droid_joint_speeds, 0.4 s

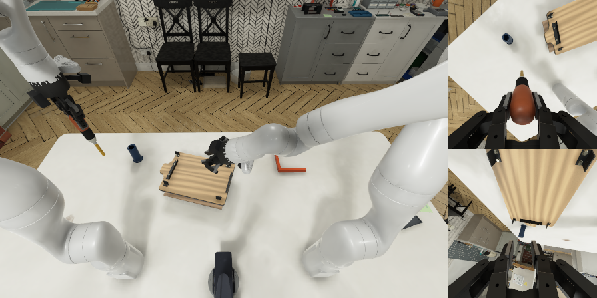R joints 6 13 -49 131 -43 -6 -109, 350 51 1008, 38 60 -70, -92 31 -24, 30. L joints -7 4 14 86 -1 92 56, 380 441 1161, -2 -1 -100, -57 -82 2, 34. Camera -84 -1 1581, 63 -1 -77, -1 -100 0

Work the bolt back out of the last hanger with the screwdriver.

[-0.09, 0.07, -0.02, -0.03, -0.04, 0.12, 0.41, 0.65, 0.00, 0.00, 0.00, 0.00, 0.00, 0.00, 0.00, 1.00]
